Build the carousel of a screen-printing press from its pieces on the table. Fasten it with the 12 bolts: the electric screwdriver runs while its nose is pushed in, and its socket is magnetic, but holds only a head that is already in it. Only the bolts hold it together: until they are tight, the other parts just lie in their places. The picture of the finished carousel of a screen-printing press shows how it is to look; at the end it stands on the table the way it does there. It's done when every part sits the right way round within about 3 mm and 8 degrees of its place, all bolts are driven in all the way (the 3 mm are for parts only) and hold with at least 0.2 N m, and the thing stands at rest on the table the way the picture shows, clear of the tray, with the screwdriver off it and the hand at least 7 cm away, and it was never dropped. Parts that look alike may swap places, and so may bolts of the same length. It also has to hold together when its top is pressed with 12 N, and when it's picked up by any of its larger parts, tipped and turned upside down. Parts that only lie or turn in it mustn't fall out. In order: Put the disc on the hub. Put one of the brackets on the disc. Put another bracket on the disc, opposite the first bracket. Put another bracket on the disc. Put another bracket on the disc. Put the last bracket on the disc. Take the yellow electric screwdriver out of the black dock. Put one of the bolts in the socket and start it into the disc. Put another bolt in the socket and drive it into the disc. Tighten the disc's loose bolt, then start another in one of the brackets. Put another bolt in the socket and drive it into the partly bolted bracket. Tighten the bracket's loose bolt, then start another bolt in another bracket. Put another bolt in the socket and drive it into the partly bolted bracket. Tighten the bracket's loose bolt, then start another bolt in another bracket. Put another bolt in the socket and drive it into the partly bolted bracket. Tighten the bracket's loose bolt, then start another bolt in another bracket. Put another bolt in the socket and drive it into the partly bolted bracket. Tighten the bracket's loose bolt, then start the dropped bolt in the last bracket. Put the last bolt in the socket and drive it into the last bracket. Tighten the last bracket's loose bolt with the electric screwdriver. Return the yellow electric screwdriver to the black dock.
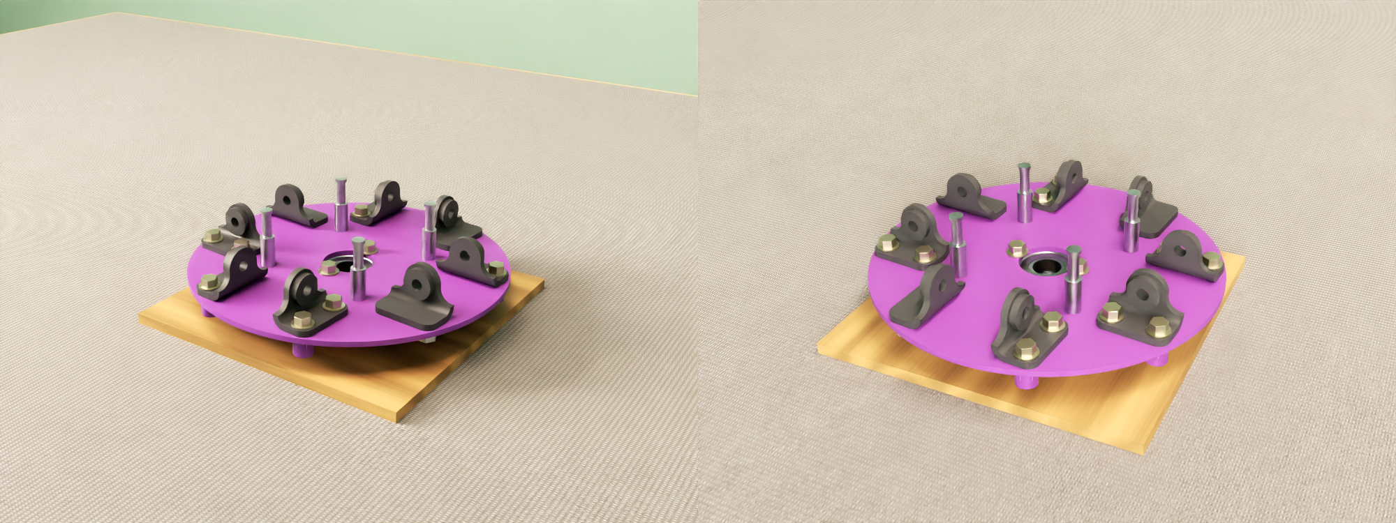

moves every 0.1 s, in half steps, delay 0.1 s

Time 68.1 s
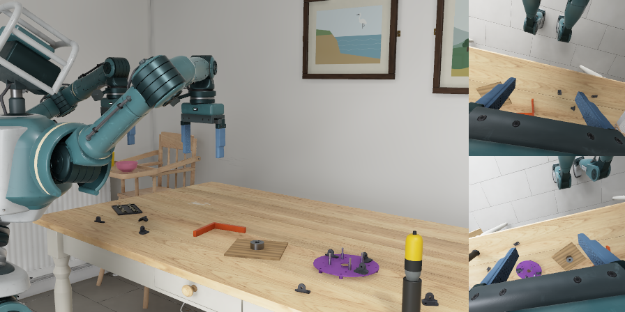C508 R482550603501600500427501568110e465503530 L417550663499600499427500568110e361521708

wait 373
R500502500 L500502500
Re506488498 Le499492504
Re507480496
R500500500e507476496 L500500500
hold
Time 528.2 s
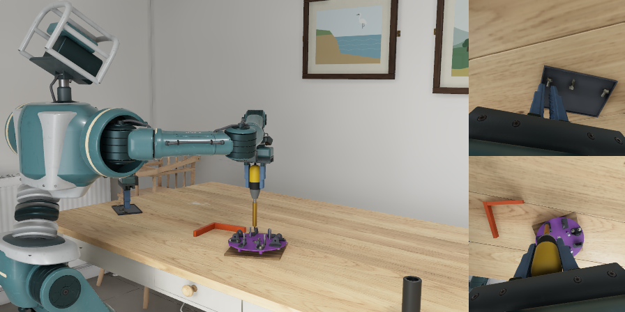C508 R519590694499600501595501467036e506544620 L397629785499600499463500593010e330577752

hold
hold
hold
hold
hold
hold
hold
hold
hold
hold
hold
R500498500
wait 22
R498500501 L499506502
R496502501 L499516504
L499520502
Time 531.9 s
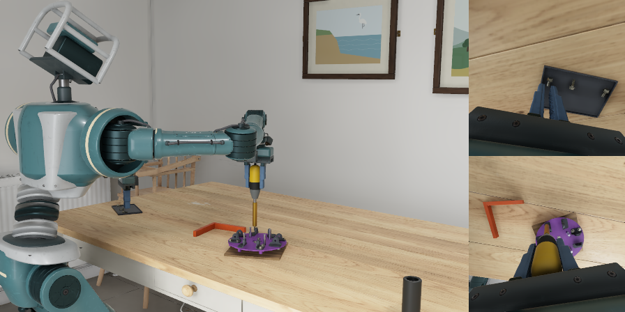C508 R519590694499600501594501467036e506544620 L397630786499600499463500593010e330577752

L500514500
R498498501 L500510500
R498500501 L500508500
L499506502
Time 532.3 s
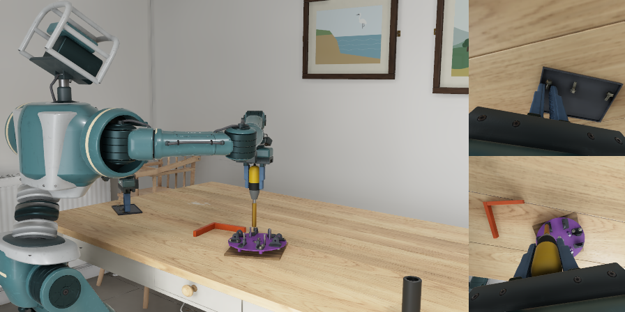C508 R518591694499600501595501467036e506544620 L397633786499600499463500593010e331578751

L497504505
R500498500 L497504505
L497508505
L497510505
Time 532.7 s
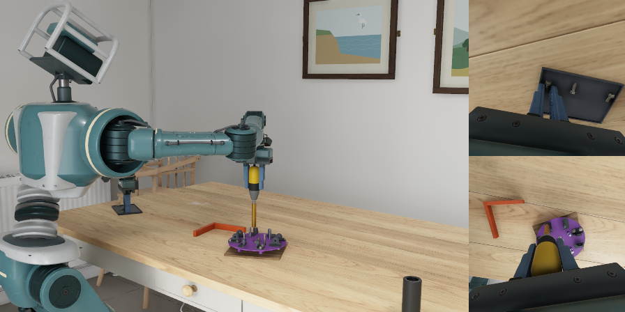C508 R519591694499600501595501467036e506544620 L397633786499600499463501593011e331578751

L497510503500500500489
hold
R501498502 L496510507502500501500
hold
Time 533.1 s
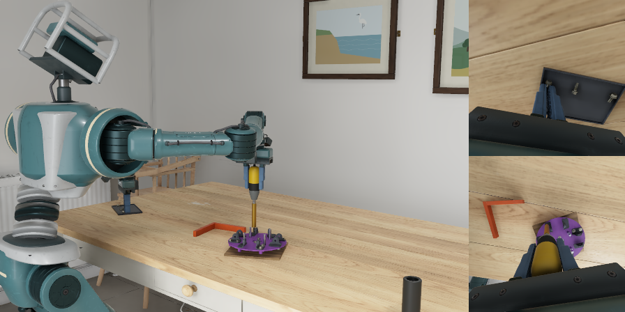C508 R519591694499600501595501467036e506544620 L397633786500600498464502593004e331579751

R501498502
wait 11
R499500504
hold
hold
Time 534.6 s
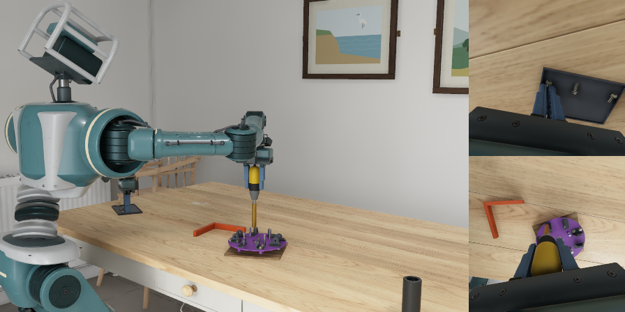C508 R519591694499600501595501467036e506544620 L397633786500600498464502593004e331579751

R501498502
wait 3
R501500502
R501504502
R498506501
R498506501
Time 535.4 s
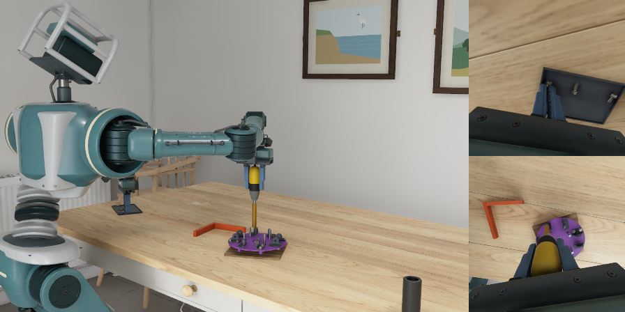C508 R519592694499600501595501467036e506545620 L397633786500600498464502593004e331579751

R499506502
hold
hold
hold
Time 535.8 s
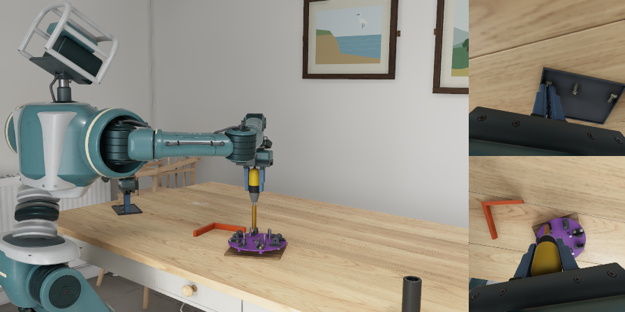C508 R519593694499600501595501467036e506545620 L397633786500600498464502593004e331579751

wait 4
R501500502
R500502500
R500504500
hold
hold
hold
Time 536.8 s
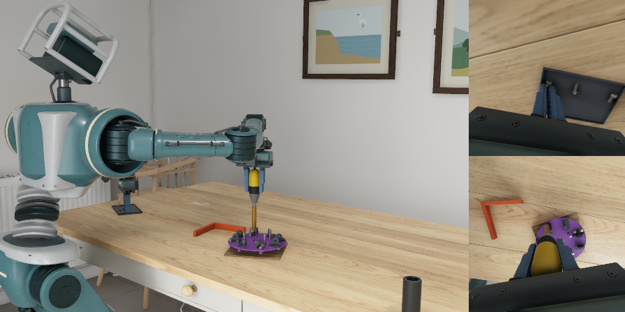C508 R519593694499600501595501467036e506545620 L397633786500600498464502593004e331579751

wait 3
R499502502
R501508502
R501512502
R501512502
R501514502
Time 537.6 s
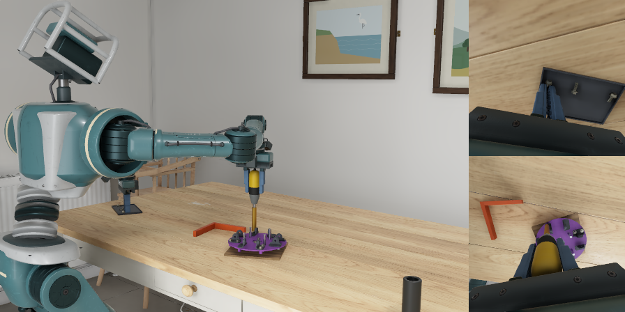C508 R519594694499600501594501467036e506546620 L397633786500600498464502593004e331579751

hold
hold
hold
hold
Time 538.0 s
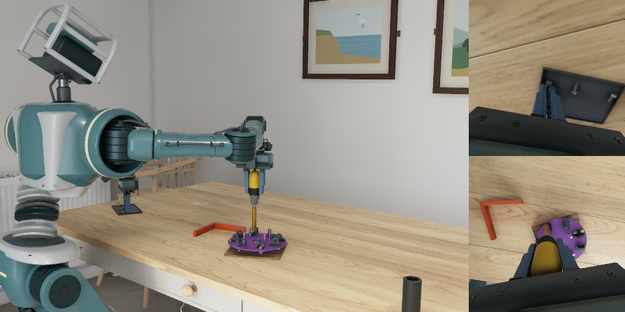C508 R519595694499600501594501467036e506546620 L397633786500600498464502593004e331579751

hold
hold
hold
hold
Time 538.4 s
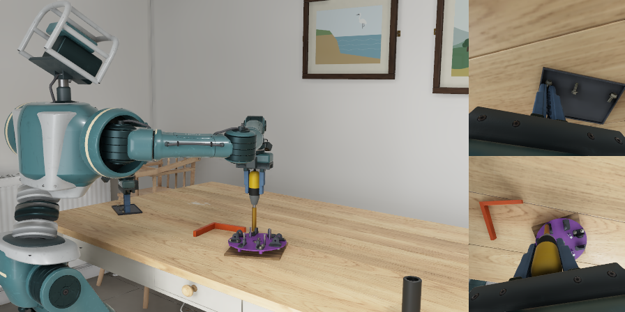C508 R519595694499600501594501467036e506546620 L397633786500600498464502593004e331579751

hold
hold
hold
hold
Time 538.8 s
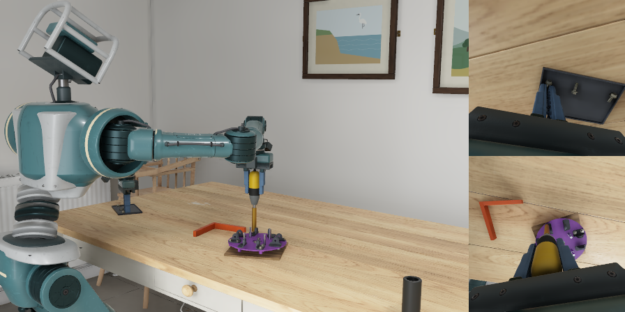C508 R519595694499600501595501467036e506546620 L397633786500600498464502593004e331579751

hold
hold
R501506502 L496508507
R501498502 L496496507
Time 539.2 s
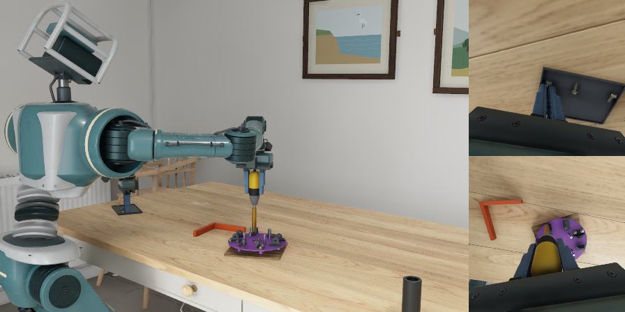C508 R519595694499600501595501467036e506546620 L397633786500600498464502593004e331579751

R501484502 L496482507
R498470501 L505470496498494499500
R498450501 L516464483491486498500
R491440505 L535476463478472496500
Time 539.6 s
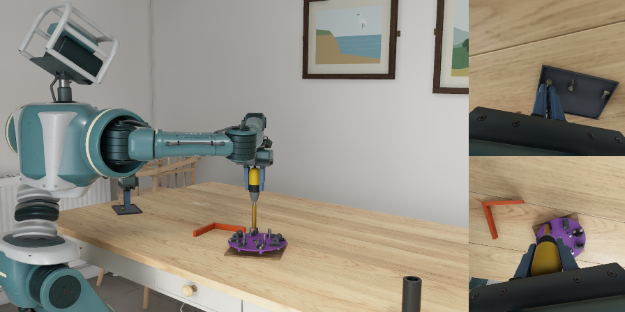C508 R518588694499600501594501467036e506544620 L399627784500600495457505590004e331577752

R479436512 L552490443465458493500
R447454526 L565500429456450492500
R417476536 L572500423454446492500
R402490545 L576498422449446498500e544526487
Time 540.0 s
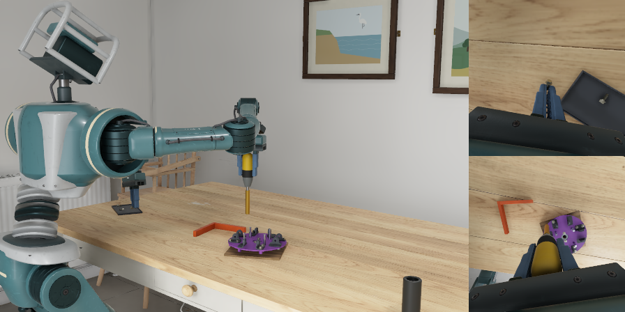C508 R506580700499600501595501467036e505540625 L414627769513593466429533562004e340583751

R401492547 L572494423449448502500
R401492545 L574492423445448505500
R405492540 L572492425445452510500
R408492541 L572494423443456512500
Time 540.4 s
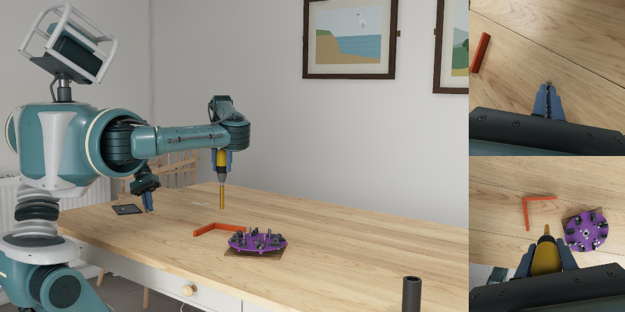C508 R485578710499600501595501467036e501539636 L430624753526574438412544516004e350588747

R407494547 L573498421440458517500
R407492547 L572498423439462520500
R407490545 L573496427438466522500
R410490540 L573492429438472524500
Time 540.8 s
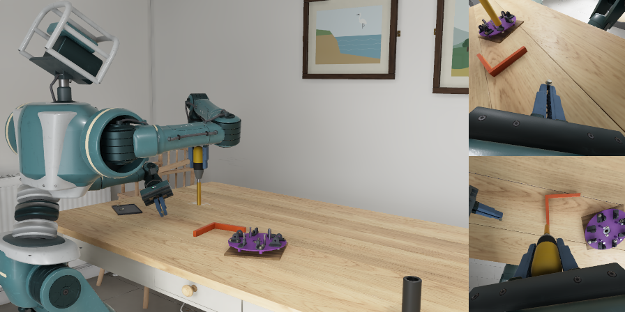C508 R465577720499600501595501467036e494538650 L445624738536546419407527474004e362595740

R418494534 L570486432440476523500
R444504522 L558484442450480521500
R474514510 L542486457461486517500
R492512502 L524484476476492511500
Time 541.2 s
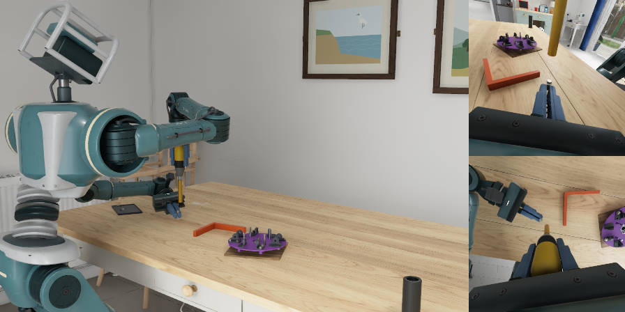C508 R455579724499600501594501467036e488537657 L456621727541522412409501458004e371598733

L510478491
R498498501 L500482500
hold
hold
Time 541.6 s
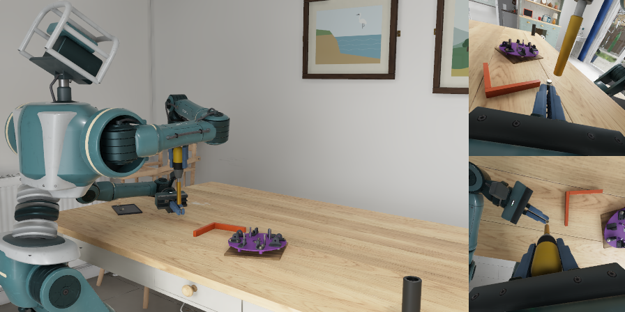C508 R455579724499600501595501467036e488538657 L457618726542521412410500457004e371599732

hold
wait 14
L497494497
L494490493
R500498500 L494492493
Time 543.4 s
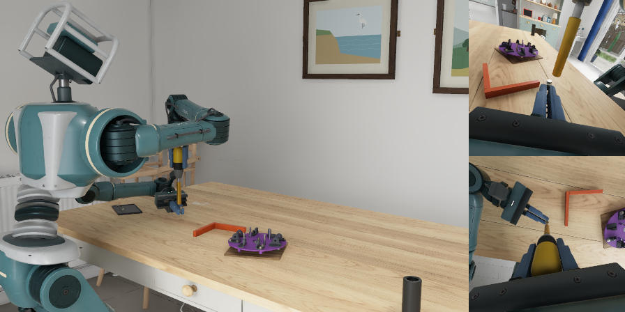C508 R455579724499600501595501467036e488538657 L456617726542521412410500457004e370599732

L495494495
L495494495
L495494497
L495496497
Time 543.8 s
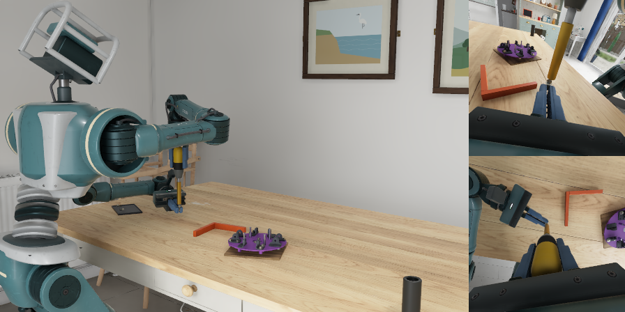C508 R455579724499600501595501467036e488538657 L455616725542521412410500457004e369600732

hold
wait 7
L501498498
L503498497
hold
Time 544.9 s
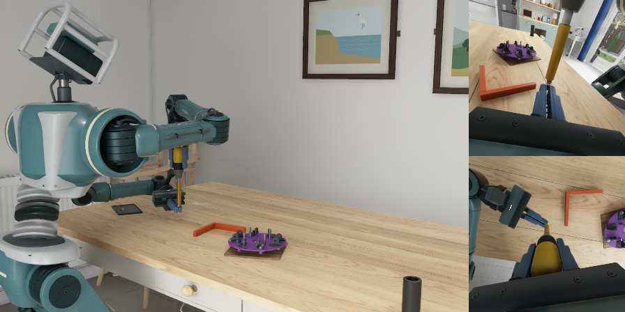C508 R455579724499600501595501467036e488538657 L455615724542521412410500457004e368600731

hold
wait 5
L498498499
hold
hold
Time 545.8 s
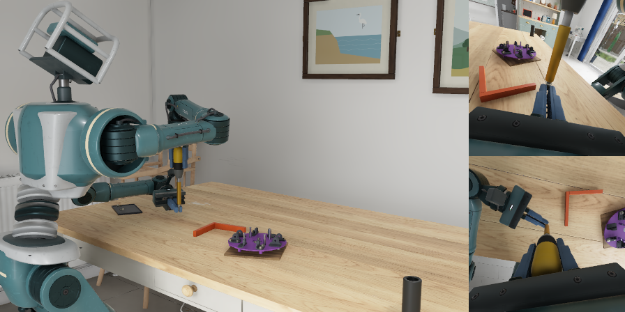C508 R455579724499600501595501467036e488538657 L455615724542521412410500457004e368600731

L500498500
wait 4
L500496500
L500490500
L500484500
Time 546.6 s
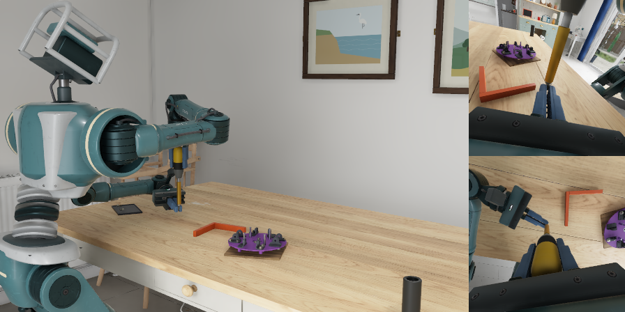C508 R455578724499600501595501467036e488538657 L455614724542521412410499457004e368600732

L500482500
L500486500
hold
hold
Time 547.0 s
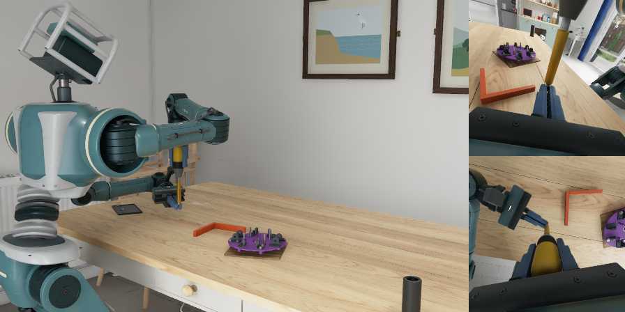C508 R455578724499600501595501467036e488537658 L455613724542522412410500457003e368600732

hold
hold
hold
L499496498498500499500
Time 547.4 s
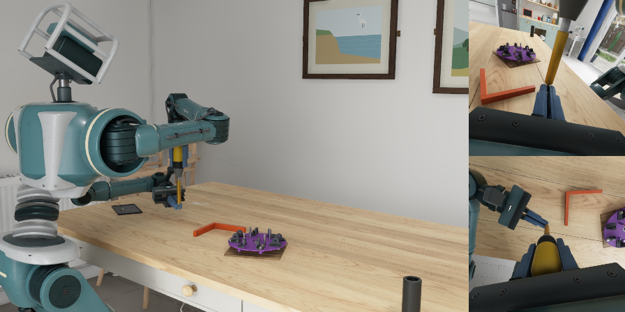C508 R455578724499600500594501467036e488538658 L455612724542522412410500457004e368600732

hold
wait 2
L500494500
L500492500
L500490500
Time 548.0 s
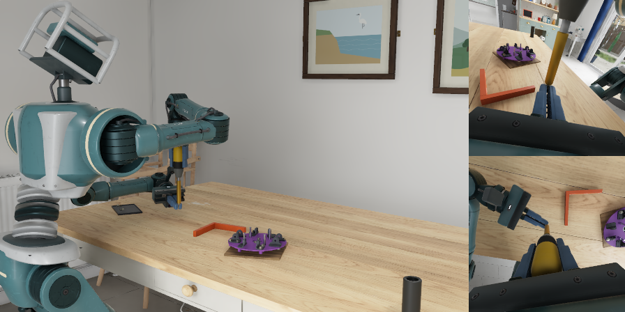C508 R455578724499600500594501467036e488537658 L455612724542521412410500457004e368600732

hold
hold
hold
hold
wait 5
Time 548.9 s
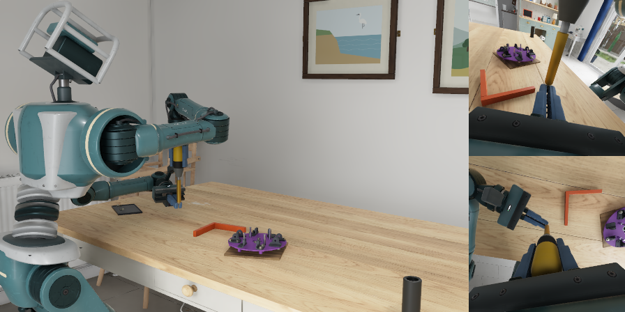C508 R455578724499600500594501467036e488537658 L455612724542521412410500457004e367600732

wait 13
L500498500499500498514
hold
hold
hold
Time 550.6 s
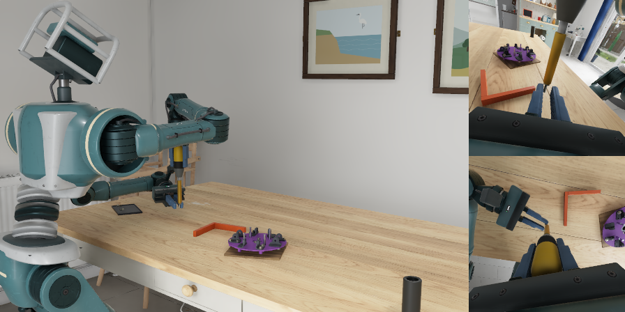C508 R455578724500600500594500467036e488537658 L455611724542521412410501457018e367600732

hold
R502488499 L494504508
R501472498e499476498 L490504522498500501492
R519468488 L481506537504502499500
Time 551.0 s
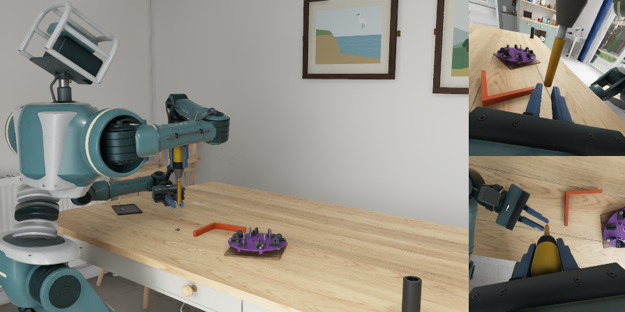C508 R455575724499600501595501467036e488536657 L454611727542520412410500457010e367600733

R545476477 L471508546512504497500
R568492462 L458512556524508491500
R577504451 L444516566539512485500
R586510444 L436518574549516482500
